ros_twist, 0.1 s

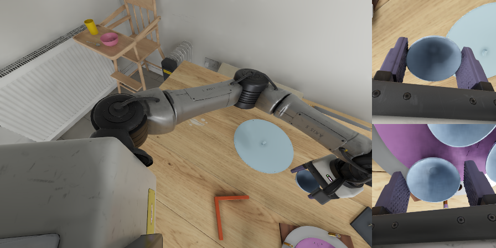R 519 -216 50, 7 16 -98, 92 -38 0, 76. L 538 100 168, -17 -3 -98, -26 97 1, 66. Base. Camera 165 66 634, 4 49 -87, 100 -8 0

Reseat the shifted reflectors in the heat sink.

right_twist: {linear: {x: 0.001, y: 0.003, z: -0.011}, angular: {x: 0.00, y: 0.00, z: 0.00}}
right_gripper: {position: 0.076}
left_twist: {linear: {x: 0.000, y: 0.000, z: 0.000}, angular: {x: 0.00, y: 0.00, z: 0.00}}
left_gripper: {position: 0.055}
cmd_vel: {linear: {x: 0.000, y: 0.000}, angular: {z: 0.00}}
